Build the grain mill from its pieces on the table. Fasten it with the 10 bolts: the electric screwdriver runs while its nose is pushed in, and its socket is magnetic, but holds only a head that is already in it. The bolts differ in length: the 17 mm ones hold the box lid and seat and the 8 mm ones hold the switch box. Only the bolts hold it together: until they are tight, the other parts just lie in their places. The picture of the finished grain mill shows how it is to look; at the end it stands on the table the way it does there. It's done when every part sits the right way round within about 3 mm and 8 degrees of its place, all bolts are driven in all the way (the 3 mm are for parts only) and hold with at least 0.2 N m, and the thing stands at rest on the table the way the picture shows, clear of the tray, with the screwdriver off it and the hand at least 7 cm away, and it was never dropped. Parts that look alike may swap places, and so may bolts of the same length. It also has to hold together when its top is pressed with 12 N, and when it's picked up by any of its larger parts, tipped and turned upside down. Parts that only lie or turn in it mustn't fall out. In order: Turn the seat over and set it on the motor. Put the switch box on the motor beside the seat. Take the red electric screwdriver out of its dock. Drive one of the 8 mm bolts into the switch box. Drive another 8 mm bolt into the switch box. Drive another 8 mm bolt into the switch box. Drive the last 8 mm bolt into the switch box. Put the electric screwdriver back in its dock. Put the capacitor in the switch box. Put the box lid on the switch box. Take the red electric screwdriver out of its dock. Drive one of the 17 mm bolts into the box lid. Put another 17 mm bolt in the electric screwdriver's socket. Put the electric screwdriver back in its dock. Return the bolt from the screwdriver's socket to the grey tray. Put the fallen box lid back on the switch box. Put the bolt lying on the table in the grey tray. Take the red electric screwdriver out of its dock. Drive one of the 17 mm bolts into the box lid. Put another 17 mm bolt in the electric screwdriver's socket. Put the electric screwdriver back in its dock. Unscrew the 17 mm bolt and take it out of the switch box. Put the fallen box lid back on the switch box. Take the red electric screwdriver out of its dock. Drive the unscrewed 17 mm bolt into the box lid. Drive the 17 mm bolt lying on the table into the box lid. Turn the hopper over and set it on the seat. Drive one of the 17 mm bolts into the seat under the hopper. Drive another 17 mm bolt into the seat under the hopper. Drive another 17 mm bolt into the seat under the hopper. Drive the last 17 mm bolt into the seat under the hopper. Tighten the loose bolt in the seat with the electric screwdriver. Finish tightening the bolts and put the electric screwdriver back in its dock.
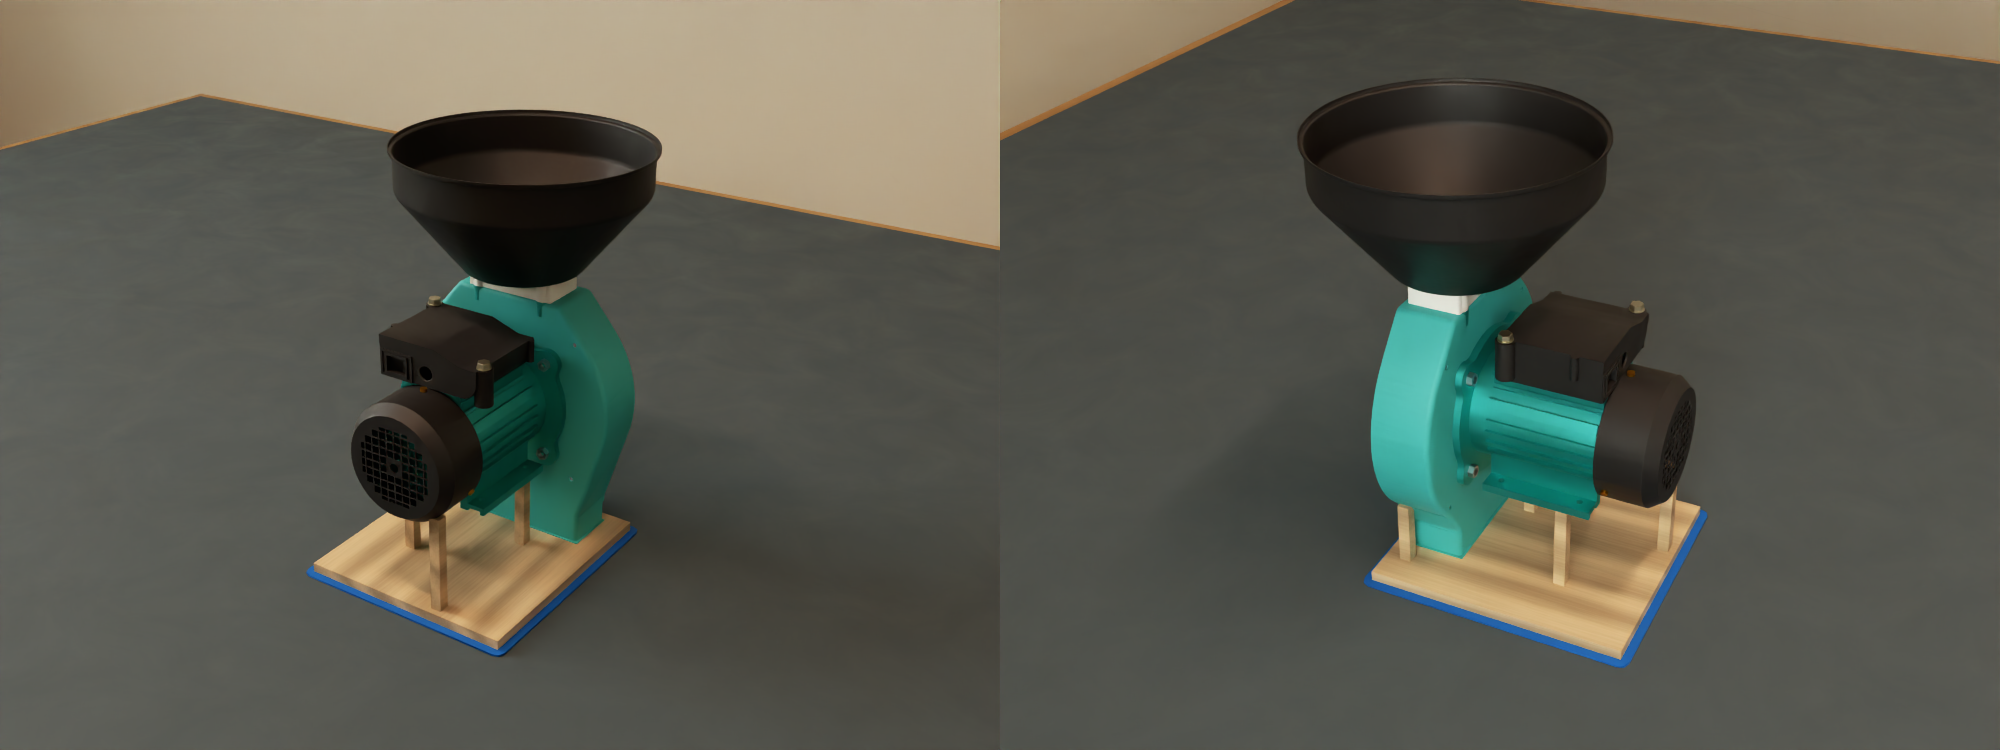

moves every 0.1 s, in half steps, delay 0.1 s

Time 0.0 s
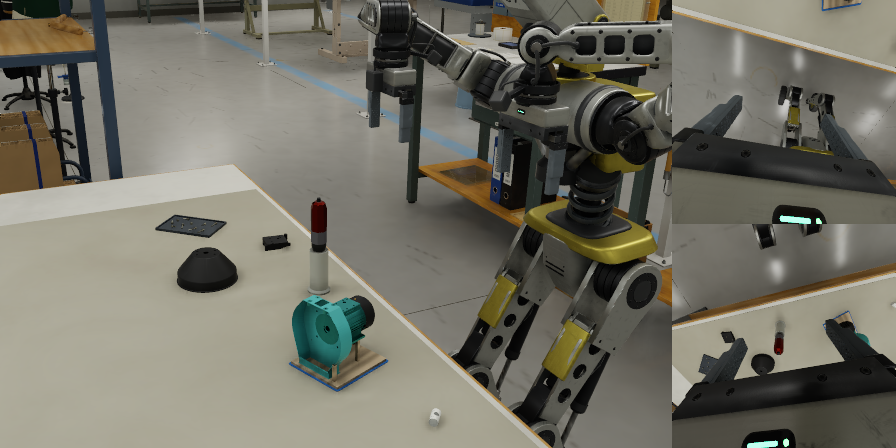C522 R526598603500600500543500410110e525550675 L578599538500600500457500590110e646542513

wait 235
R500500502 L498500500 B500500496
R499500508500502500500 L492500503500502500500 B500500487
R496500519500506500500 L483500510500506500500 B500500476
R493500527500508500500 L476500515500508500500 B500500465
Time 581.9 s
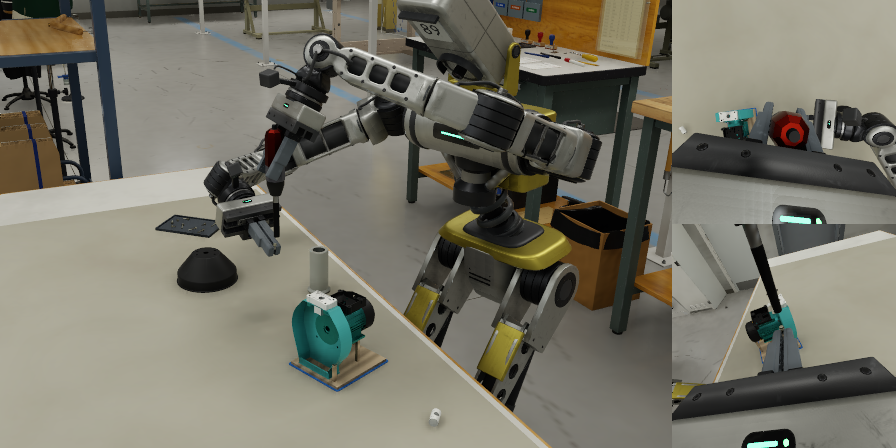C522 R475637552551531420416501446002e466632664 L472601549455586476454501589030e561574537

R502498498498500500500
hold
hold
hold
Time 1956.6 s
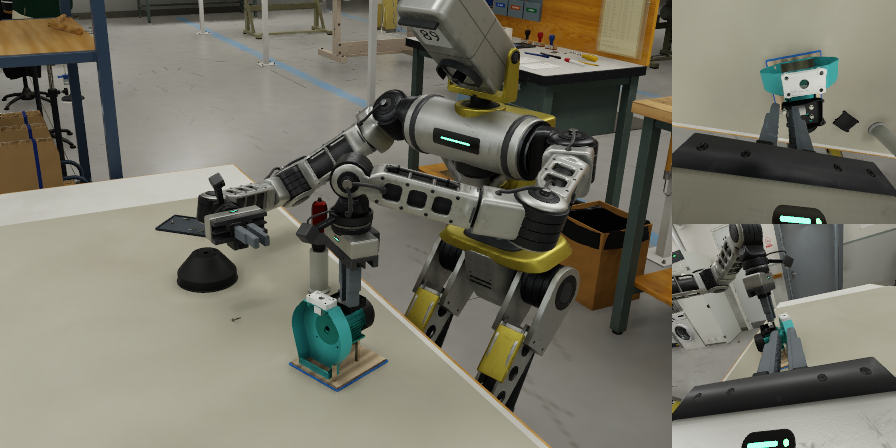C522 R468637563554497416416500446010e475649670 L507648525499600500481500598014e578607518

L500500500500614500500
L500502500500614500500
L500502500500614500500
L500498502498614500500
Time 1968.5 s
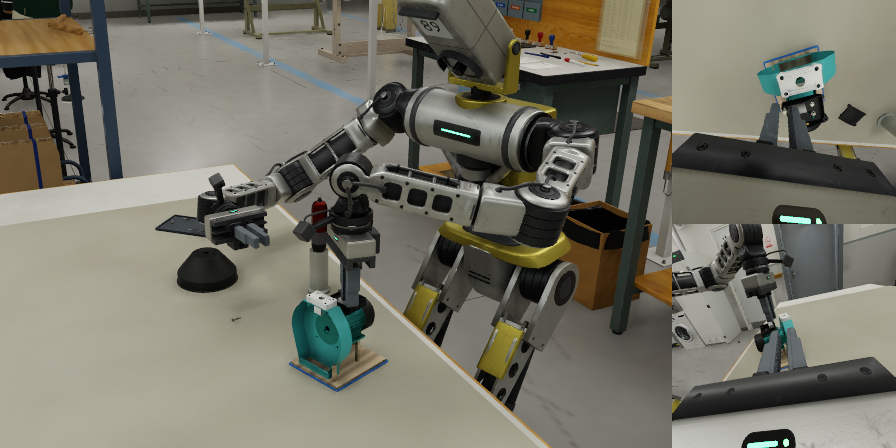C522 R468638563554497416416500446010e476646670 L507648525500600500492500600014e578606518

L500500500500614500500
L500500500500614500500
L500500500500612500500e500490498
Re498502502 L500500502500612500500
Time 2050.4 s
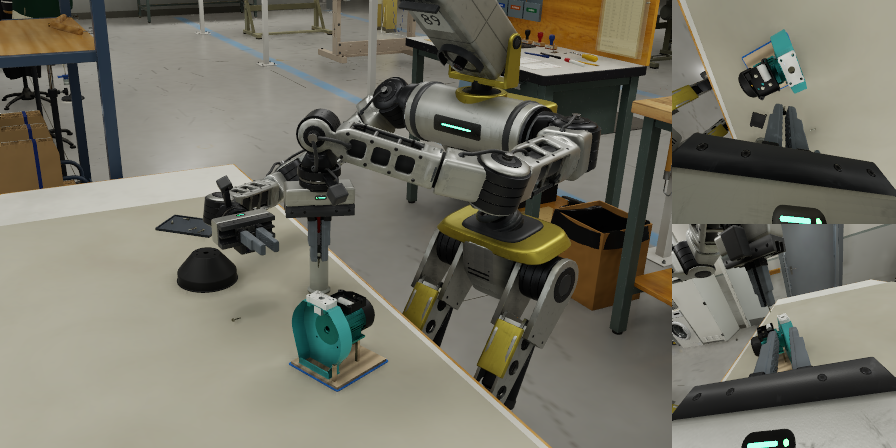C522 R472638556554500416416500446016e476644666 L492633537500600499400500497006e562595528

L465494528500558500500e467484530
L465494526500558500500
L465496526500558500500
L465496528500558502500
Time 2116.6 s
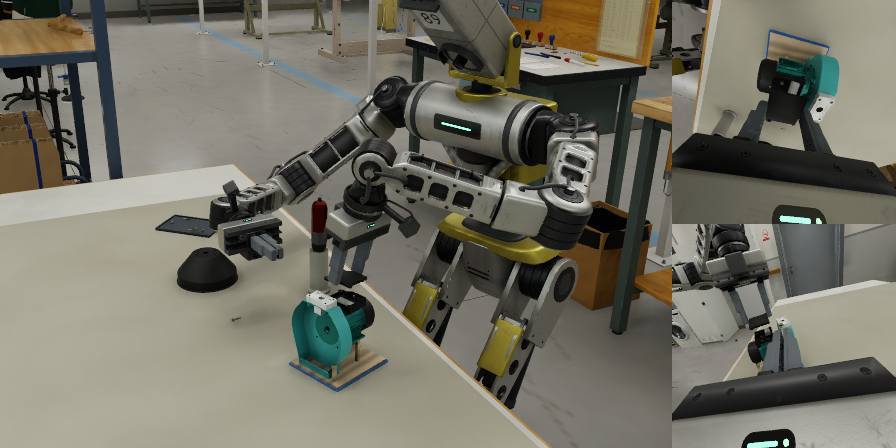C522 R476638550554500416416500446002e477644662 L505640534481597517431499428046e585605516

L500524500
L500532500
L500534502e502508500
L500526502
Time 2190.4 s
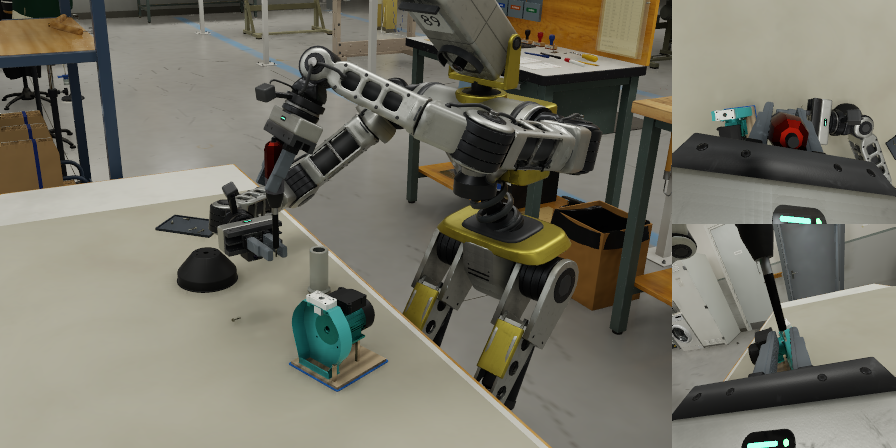C522 R476638550554497416416500446009e477645661 L471607549458588478454501589030e558582535

hold
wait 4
R498500504 L502494498
R495500511500500500506 L499488494
R496502515504498504500 L494480481
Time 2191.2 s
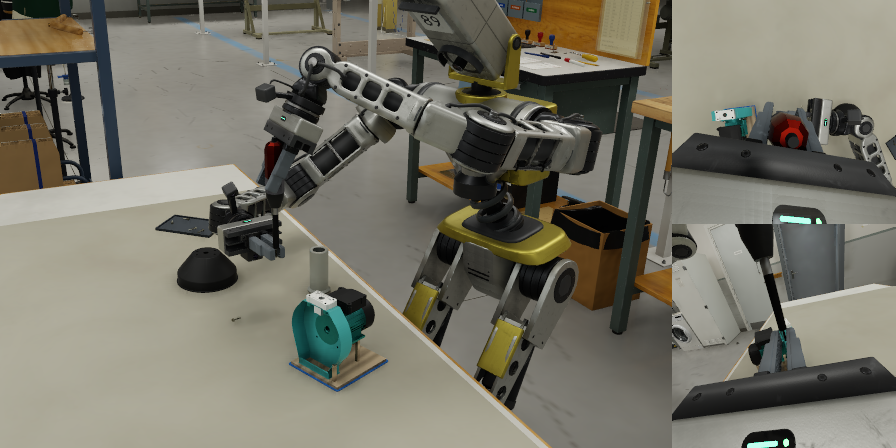C522 R476638551554497416416500446008e477645662 L472606549458588478454501589030e558581535

R500504514509496507514 L488478465
R515504506516492514500 L489480443
R534504494525488521516 L496486428
R548506482531484527500 L511492422
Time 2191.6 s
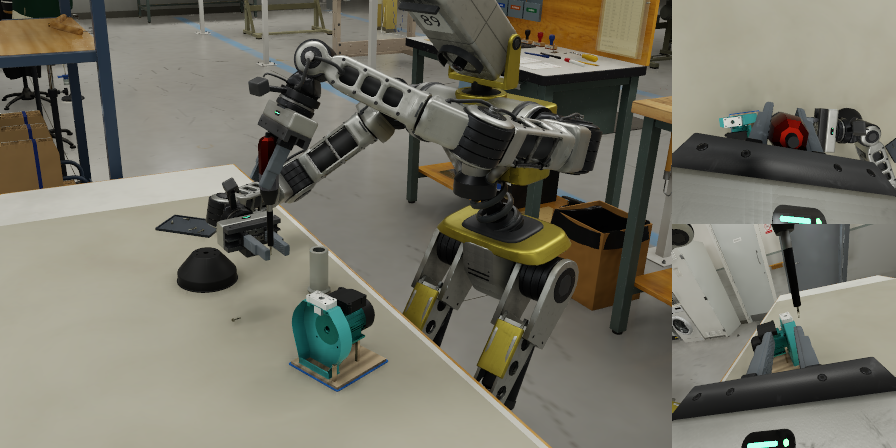C522 R477639553558509419418498442042e473640663 L469602539458588478454501589030e558580535

R554508478536482528508 L530500428
R554506478534482528500 L549506440e551508454
R548504480531484527500 L563512452
R535502486522488520500 L573516467
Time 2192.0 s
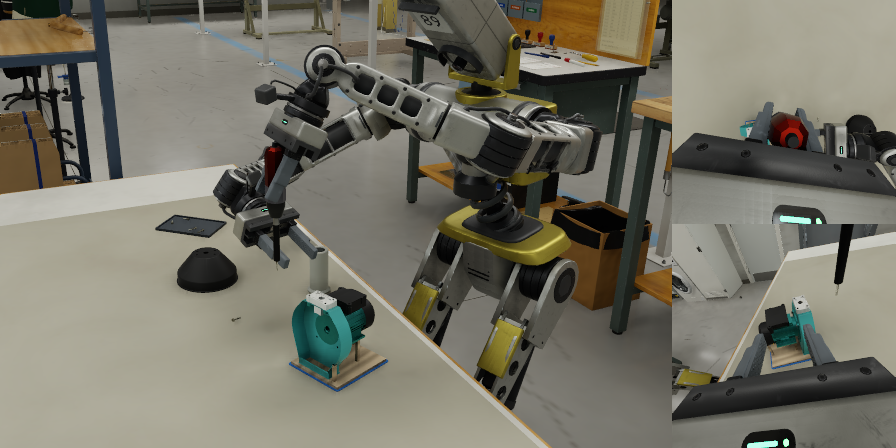C522 R489640548562541433427498431052e468628653 L477603524457588477454501589030e569582525

R521502491516494512500 L579520485
R512502497509496505500 L579522501
R504498500502498502500 L576526509
L562528513
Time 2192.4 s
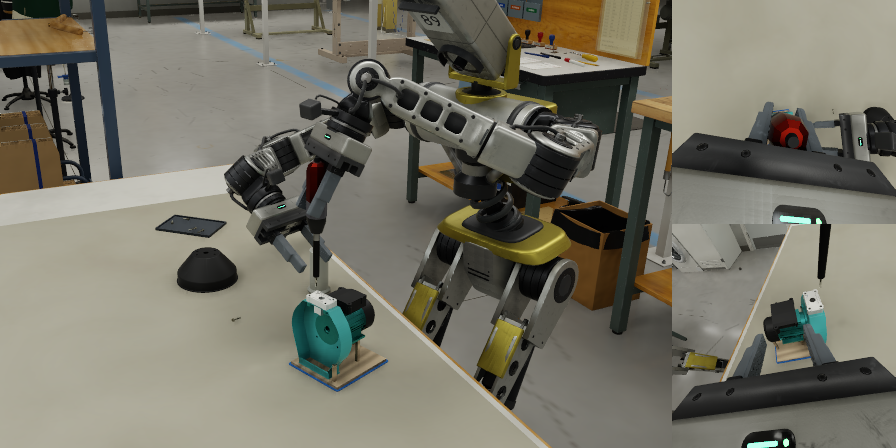C522 R493641546561553441431500428052e468625649 L494608521457587477454501589030e584588516

L546526515e543512485
L527520511
L513514505
hold
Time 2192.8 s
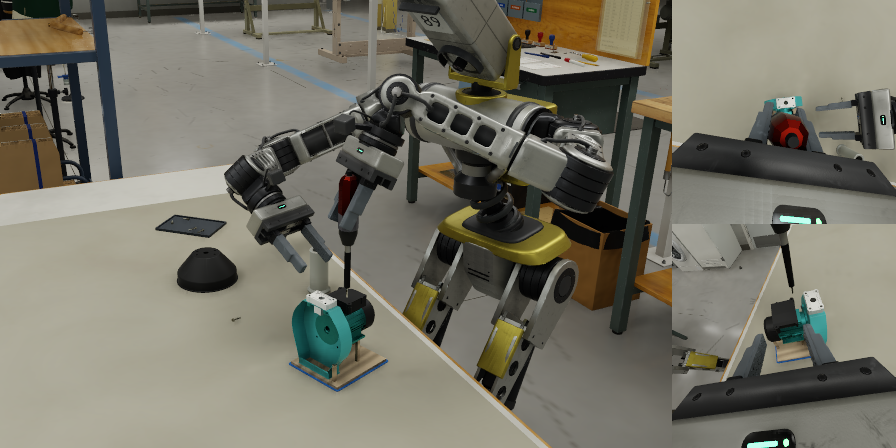C522 R493640546561553441431500428052e468625649 L503613524457588478454501589030e591590514

L500502502
hold
hold
hold
hold
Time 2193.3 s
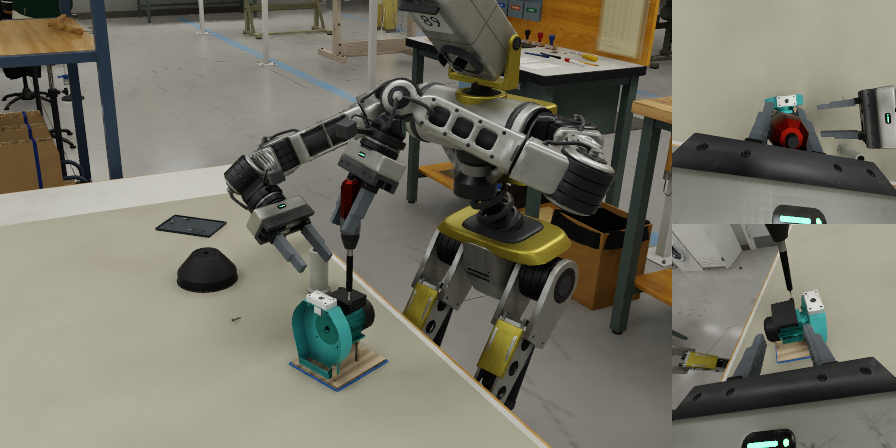C522 R493640546561553441431500428052e468625649 L503614524458588478454501589030e591591514

hold
hold
hold
hold
hold
hold
hold
L500498500
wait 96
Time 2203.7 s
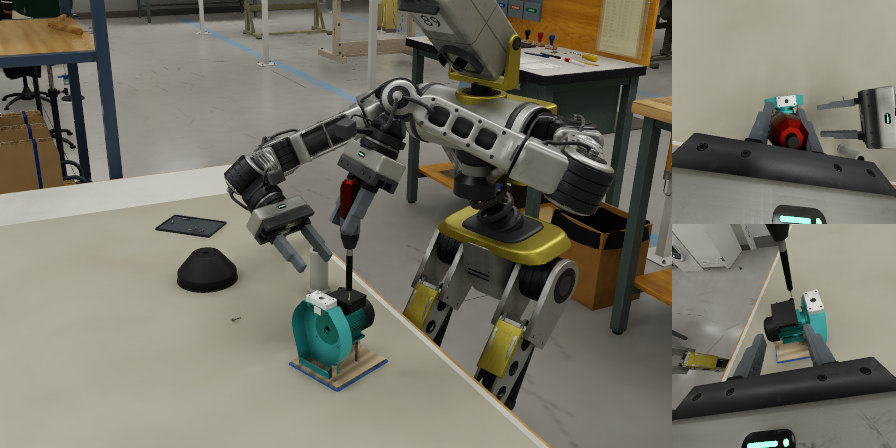C522 R493640546561553441431500428052e468625649 L503614524458588478454501589030e590591514

hold
hold
hold
hold
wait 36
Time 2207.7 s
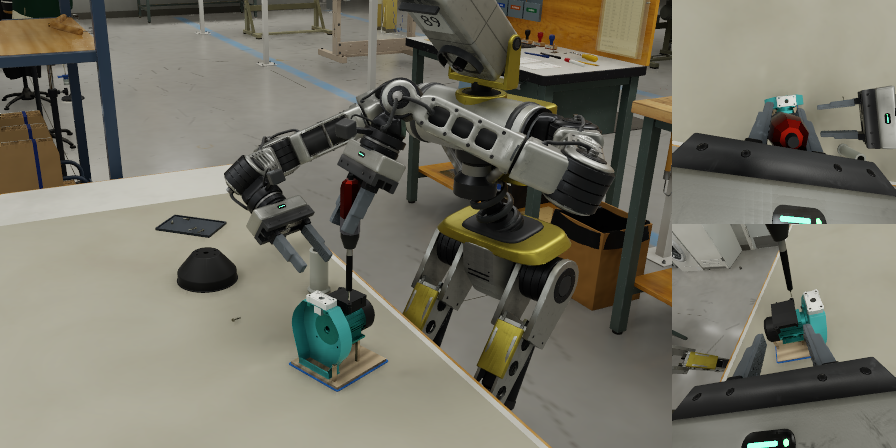C522 R493640546561553441431500428052e468625649 L503614524458588478454501589030e590591514

hold
hold
hold
hold
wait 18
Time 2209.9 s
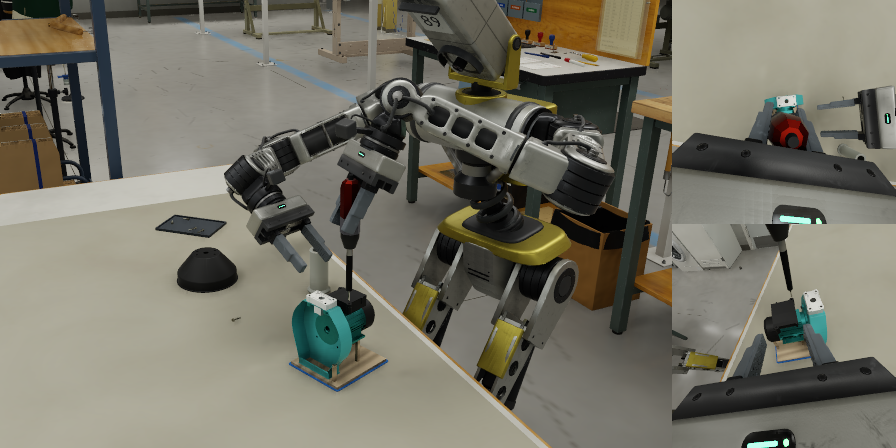C522 R493640546561553441431500428052e468625649 L503614524458588478454501589030e590591514

hold
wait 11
R502502498
R505506495
R513510488
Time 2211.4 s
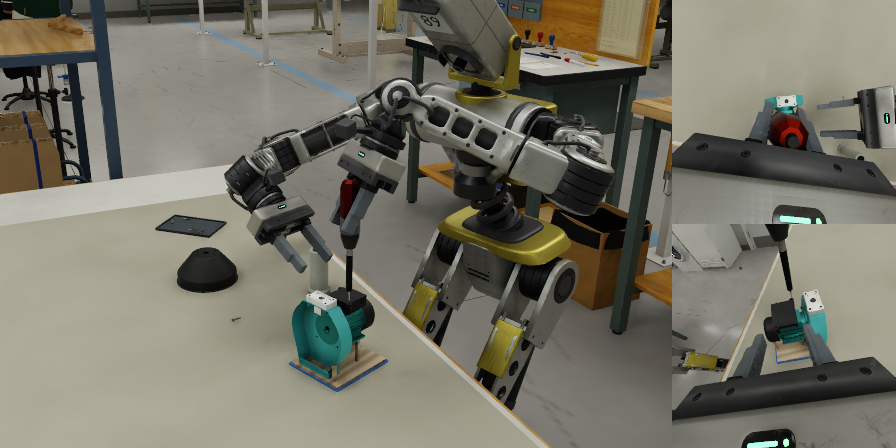C522 R493641546561553441431500428052e468625649 L503614524458588478454501589030e590591514

R520516482500500502500
R523520477
R523520475502500502500
R521520477
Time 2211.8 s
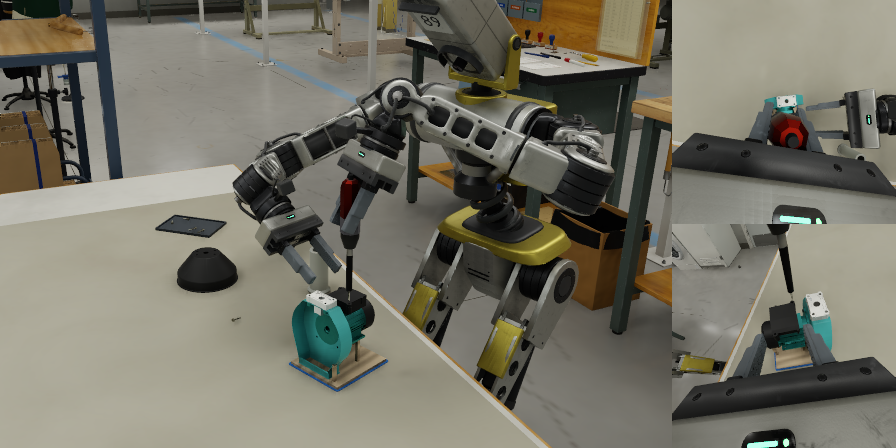C522 R498645541561554442431500428052e470627644 L503614524458588478454501589030e590590514

R520518482
R516514486e507500487
R513510488
R511508491
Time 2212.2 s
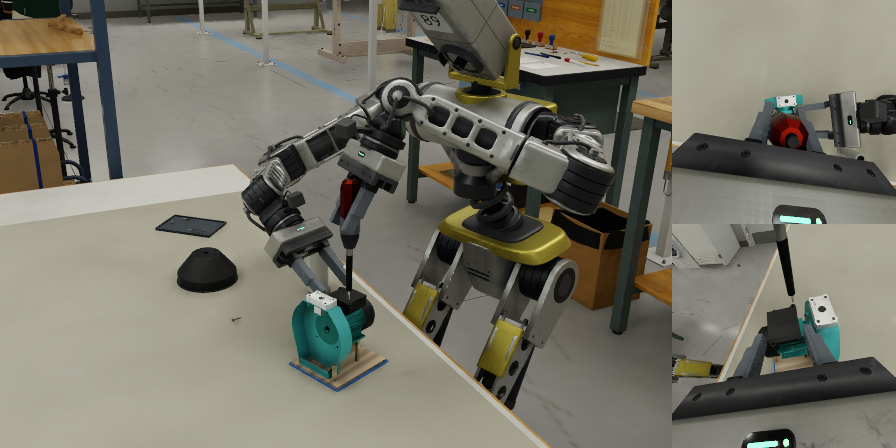C522 R502648537561554442431500428052e472627641 L503614524458588478454501589030e591590514

R509508491
R505506493
R505504495
R506504497
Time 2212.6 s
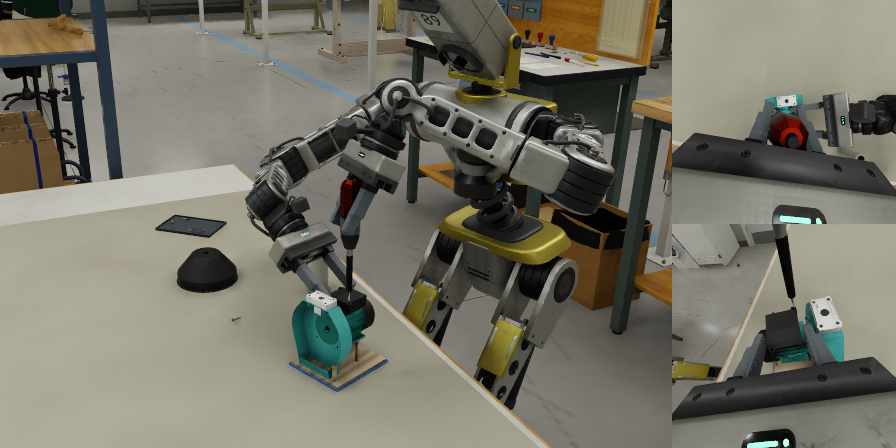C522 R504650536561554442431500428052e473628639 L503614524458588478454501589030e591590514

R504504498
hold
hold
hold
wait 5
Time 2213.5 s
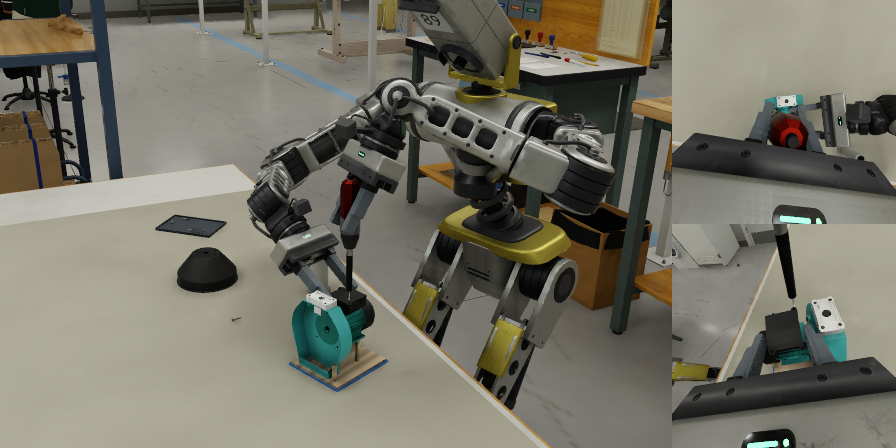C522 R504650535561554442431500428052e473628639 L503614524458588478454501589030e591590514

hold
hold
hold
hold
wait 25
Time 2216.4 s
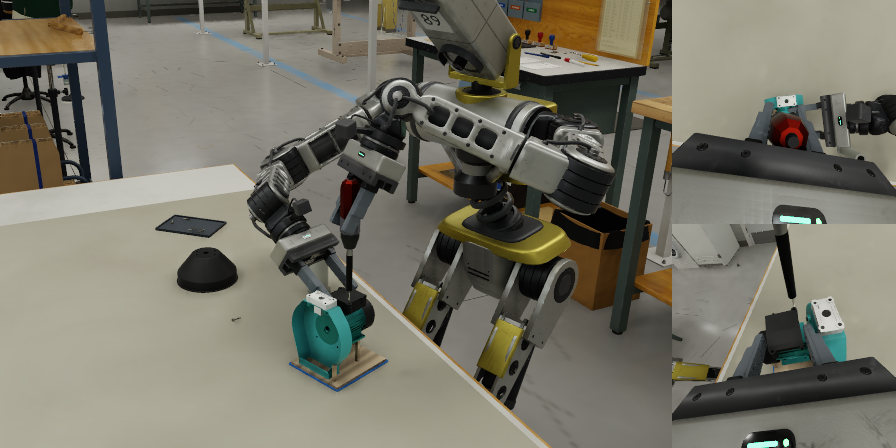C522 R504650535561554442431500428052e473628639 L503614524458588478454501589030e591590514

hold
hold
hold
hold
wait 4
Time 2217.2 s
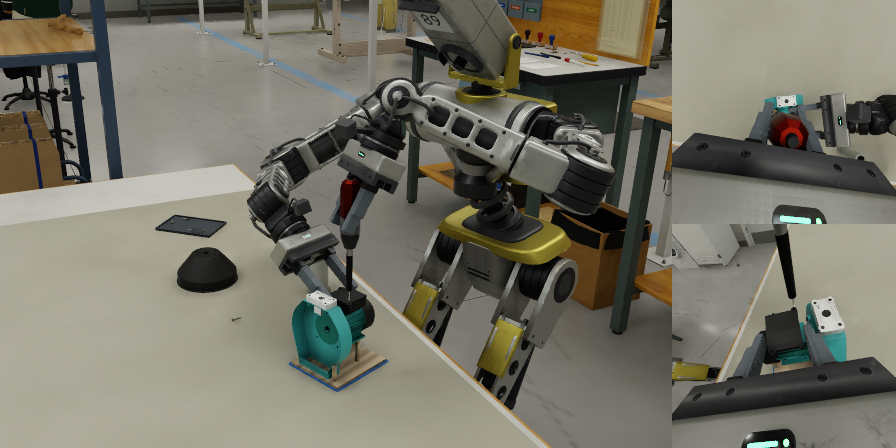C522 R504650535561554442431500428052e473628639 L503614524458588478454501589030e591590514

hold
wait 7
R502500500500500500496
hold
R500500500
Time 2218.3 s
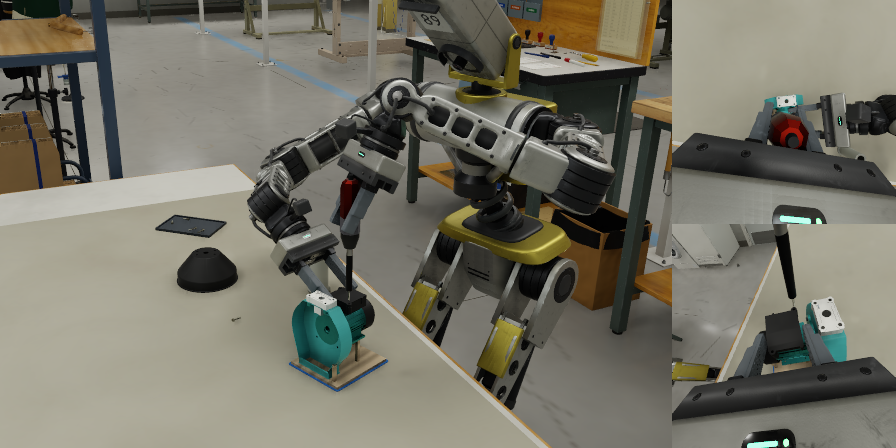C522 R504650535561554442431500428048e473628639 L503614524458588478454501589030e591590514

R500500500500500500496
hold
R500500500500500500496
hold
hold
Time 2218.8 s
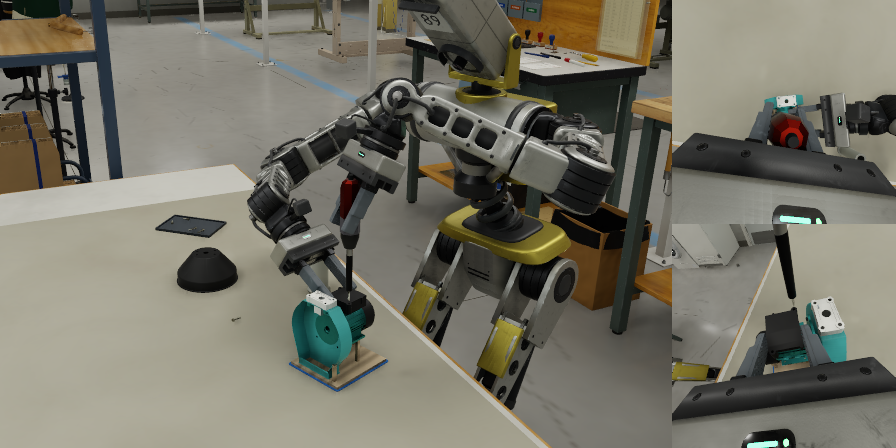C522 R504650535561554442431500428046e473628639 L503614524458588478454501589030e591590514

hold
hold
hold
hold
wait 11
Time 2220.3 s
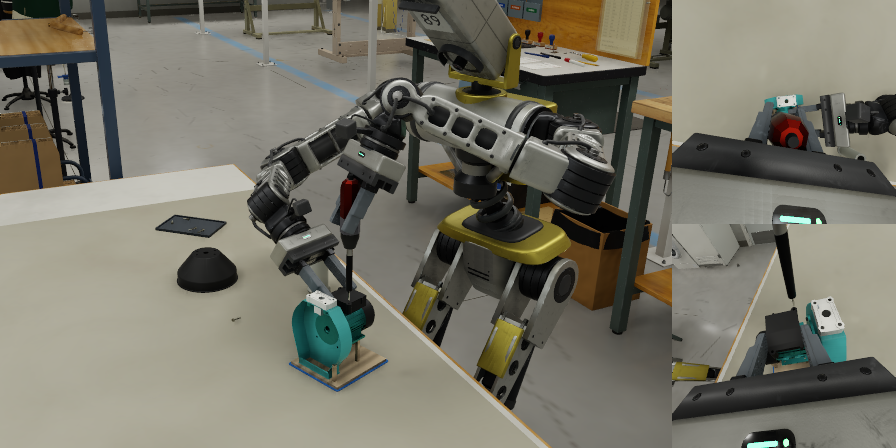C522 R504650535561554442431500428046e473628639 L503614524458588478454501589030e591590514

hold
hold
hold
hold
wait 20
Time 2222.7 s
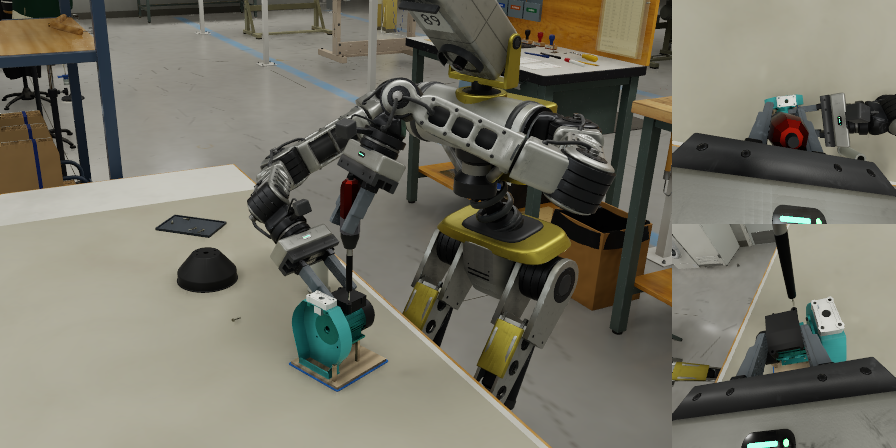C522 R504650535561554442431500428046e473628639 L503614524458588478454501589030e591590514

hold
hold
hold
hold
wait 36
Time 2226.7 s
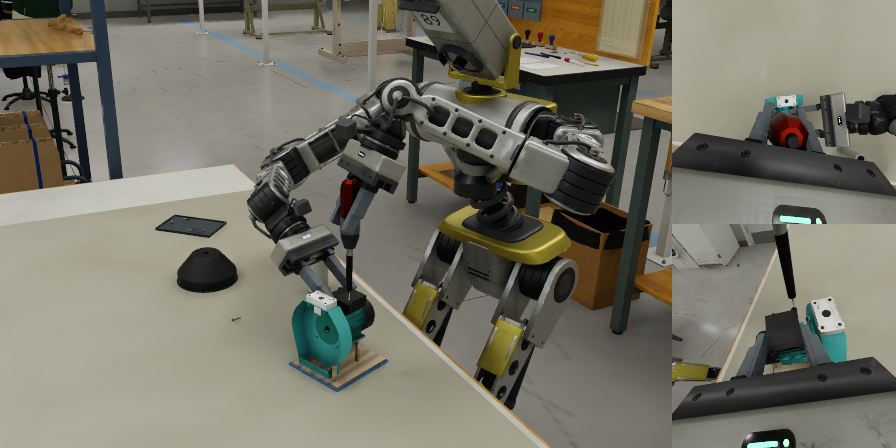C522 R504650535561554442431500428046e473628639 L503614524458588478454501589030e591590514

hold
hold
hold
hold
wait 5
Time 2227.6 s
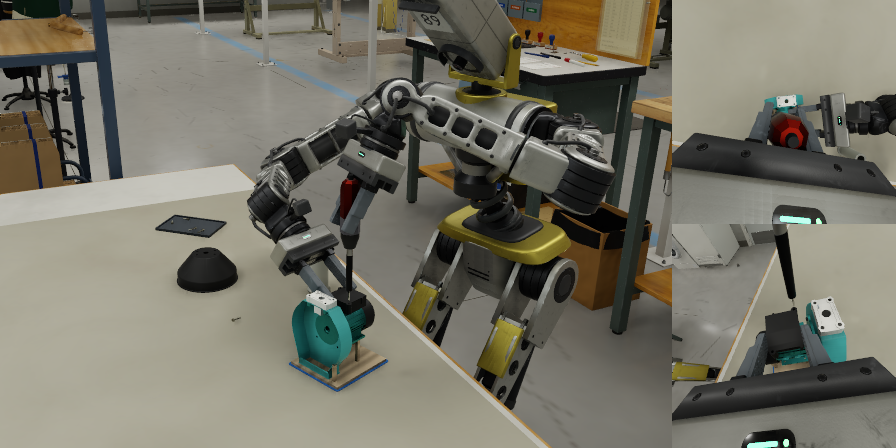C522 R504650535561554442431500428046e473628639 L503614524458588478454501589030e591590514

hold
hold
hold
hold
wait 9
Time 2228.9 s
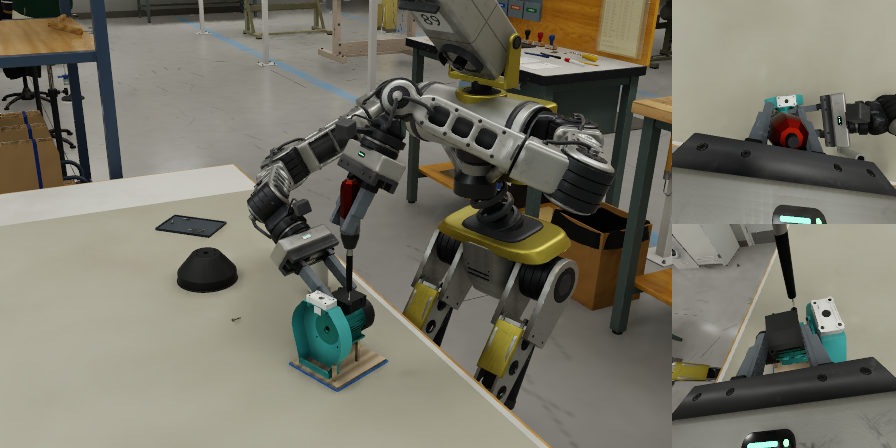C522 R504650535561554442431500428046e473628639 L503614524458588478454501589030e591590514

hold
hold
hold
hold
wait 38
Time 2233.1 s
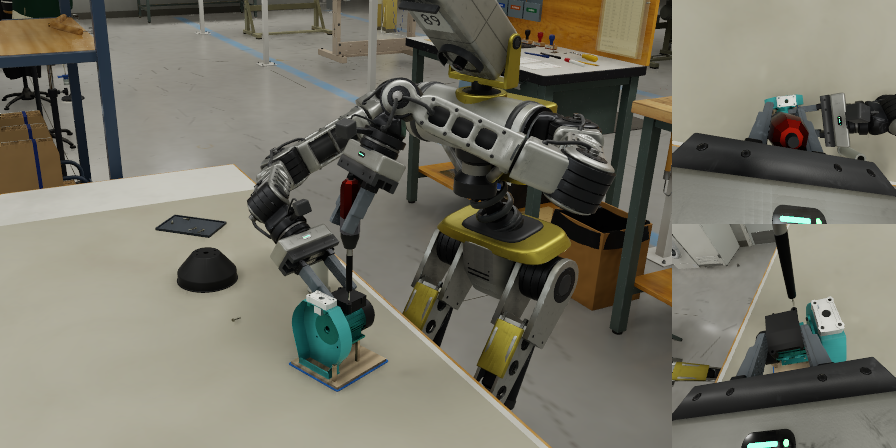C522 R504650535561554442431500428046e473628639 L503614524458588478454501589030e591590514

hold
hold
hold
hold
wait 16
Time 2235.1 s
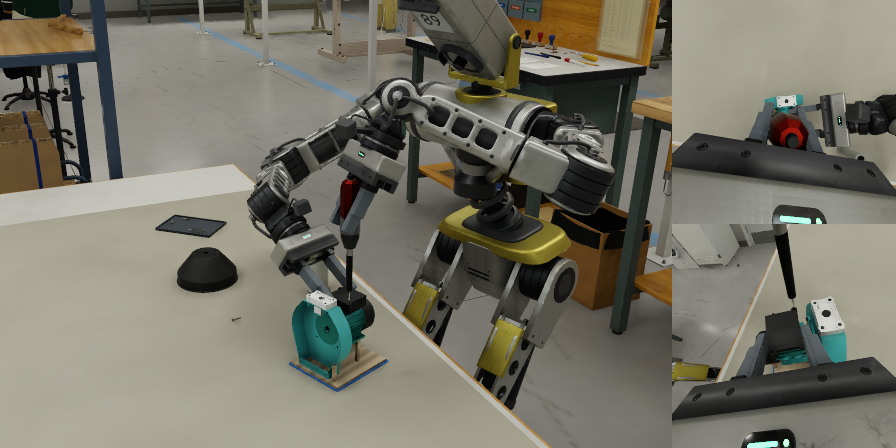C522 R504650535561554442431500428046e473628639 L503614524458588478454501589030e591590514

hold
L500500500
L500502500
L500504500
L502504500
hold
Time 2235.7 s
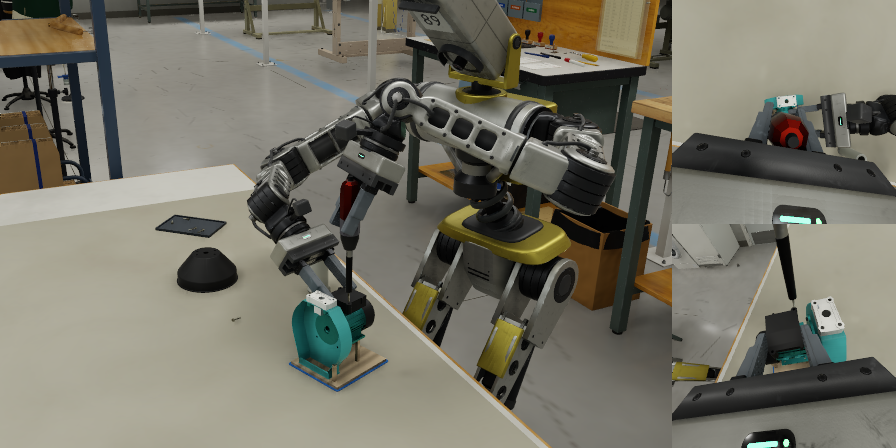C522 R504650535561554442431500428046e473628639 L503615524458588478454501589030e591591514

hold
L500498502
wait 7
L500498500
hold
hold
hold
hold
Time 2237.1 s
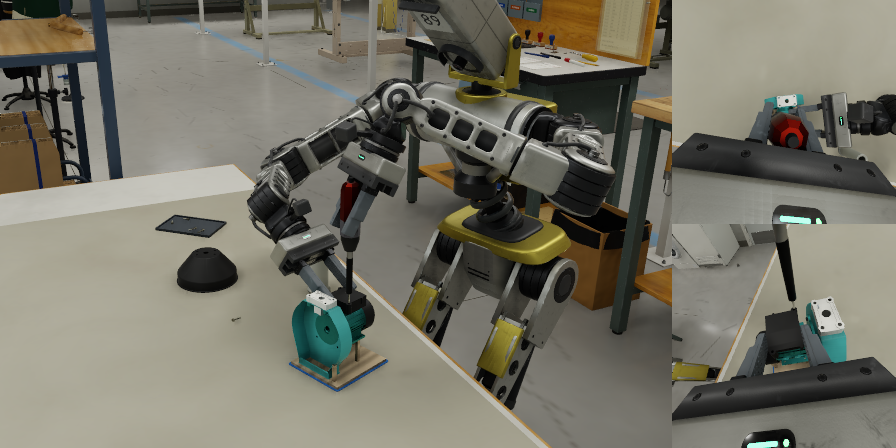C522 R504650535561554442431500428046e473628639 L503615524458588478454501589030e591591514

hold
hold
hold
hold
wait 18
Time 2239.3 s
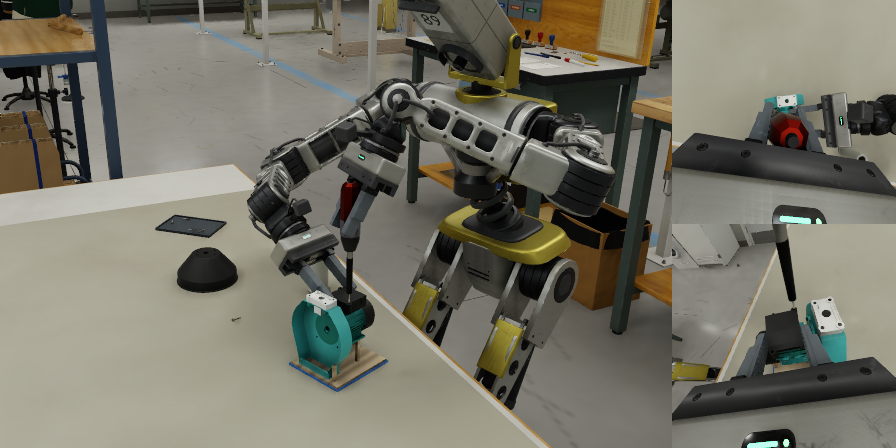C522 R504650535561554442431500428046e473628639 L503615524458588478454501589030e591591514

hold
L500500502
L500504502
L500504500
L502502500
L502502500
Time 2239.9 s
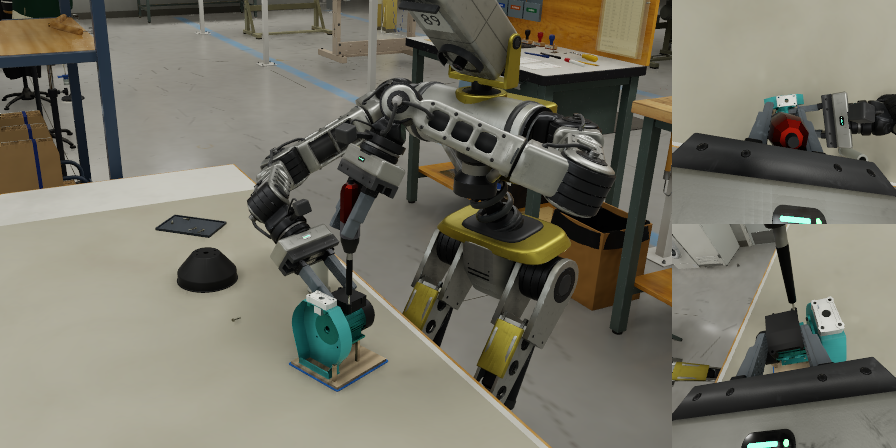C522 R504650535561554442431500428046e473628639 L503616524458588478454501589030e591591514

hold
hold
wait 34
L500500500
L500504500
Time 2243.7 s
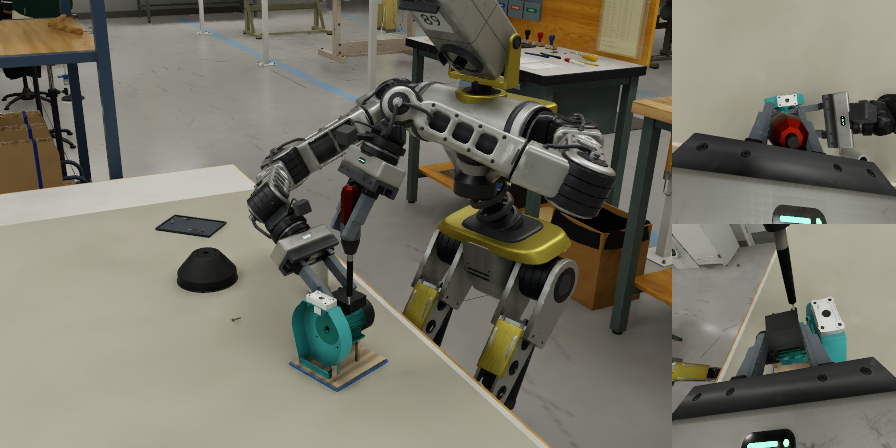C522 R504650535561554442431500428046e473628639 L503616524458588478454501589030e591592514

L500506500
L500506500
L500506500
L500504500
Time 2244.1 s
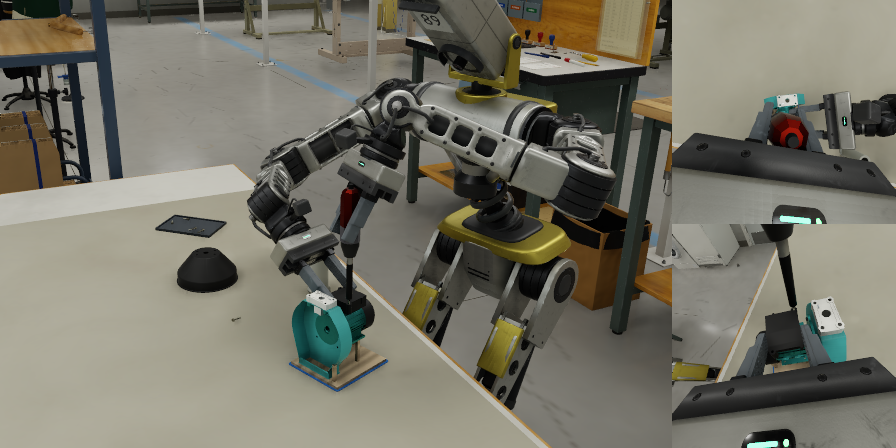C522 R504650535561554442431500428046e473628639 L503618524458588478454501589030e591592513

hold
L500500500
hold
hold
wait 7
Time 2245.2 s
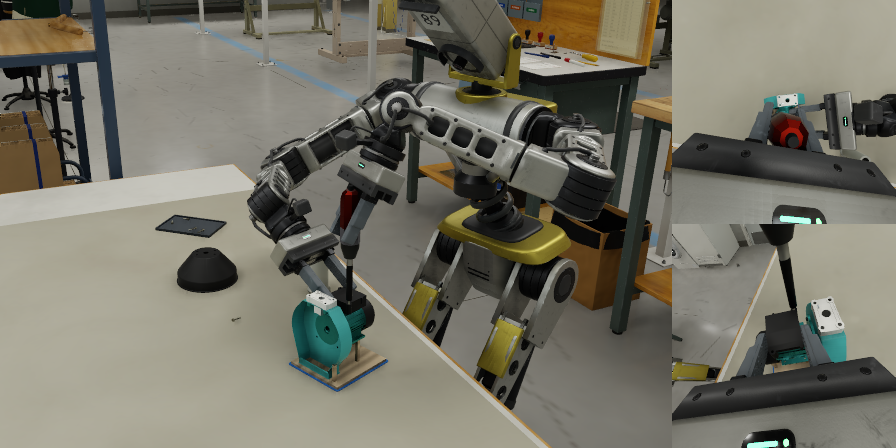C522 R504650535561554442431500428046e473628639 L503618524458588478454501589030e591593513

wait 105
L500502500
L500506500
L500508500
L500512500
L500512500
L500512500
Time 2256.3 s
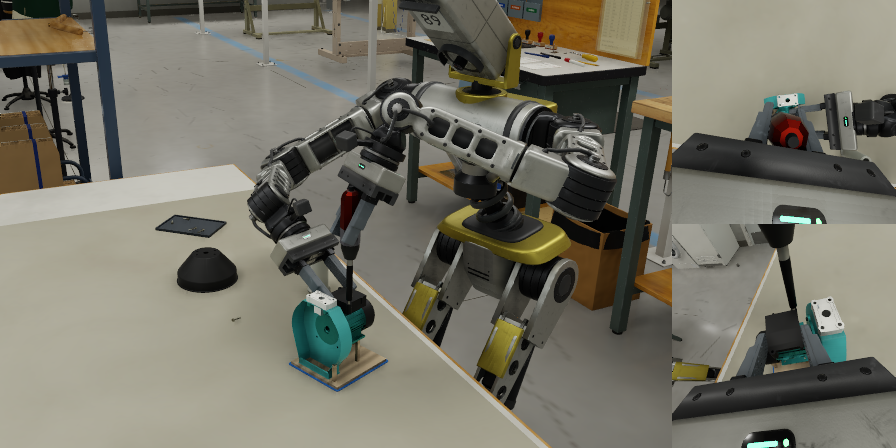C522 R504650535560554442431500428046e473628639 L503619524457588477454501589030e591593513

hold
hold
hold
hold
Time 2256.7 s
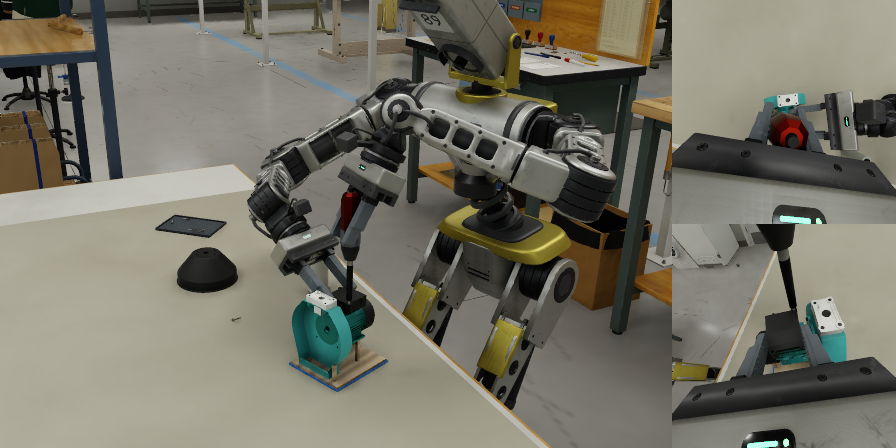C522 R504650535560554442431500428046e473628639 L503619524457588477454501589030e591593513

hold
hold
hold
hold
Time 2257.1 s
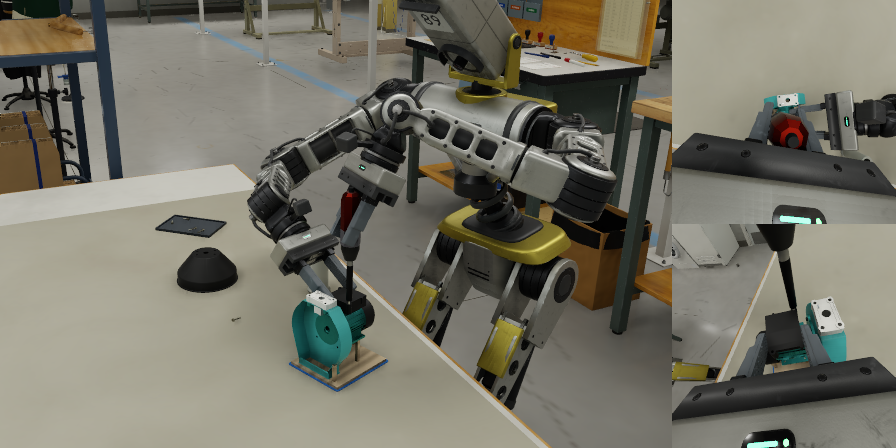C522 R504650535560554442431500428046e473628639 L503619524457588477454501589030e592593513

hold
hold
hold
hold
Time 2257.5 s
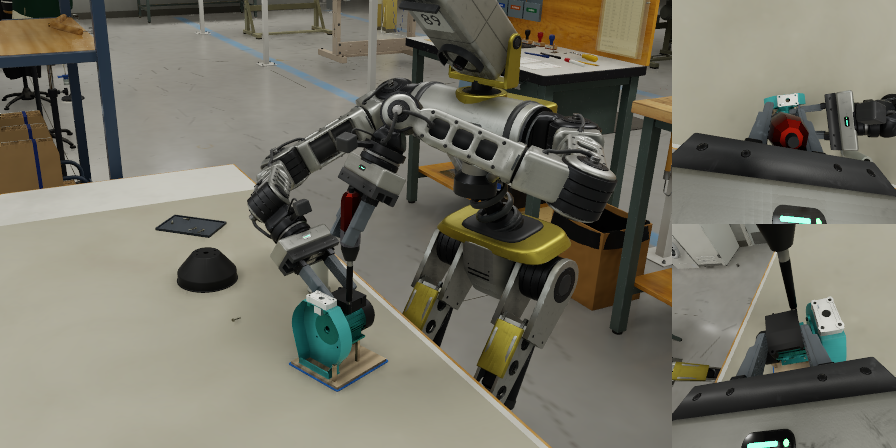C522 R504650535560554442431500428046e473628639 L503619524457588477454501589030e592593513

hold
hold
hold
hold
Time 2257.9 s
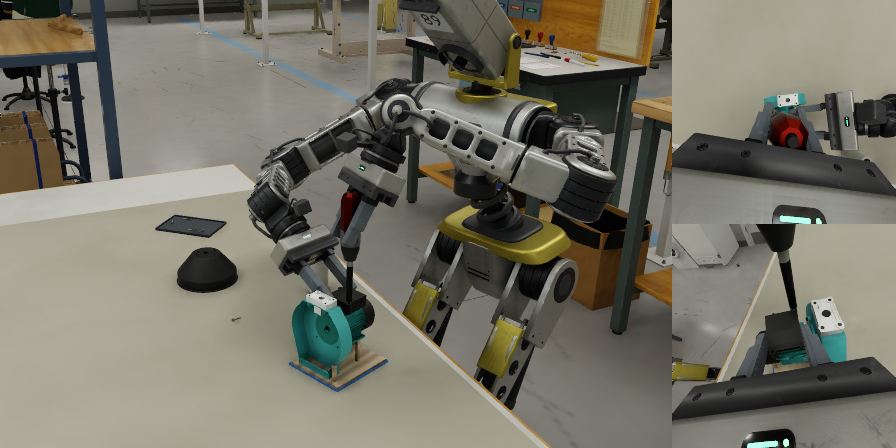C522 R504650535560554442431500428046e473628639 L503619524457588477454501589030e592593513

hold
hold
hold
hold
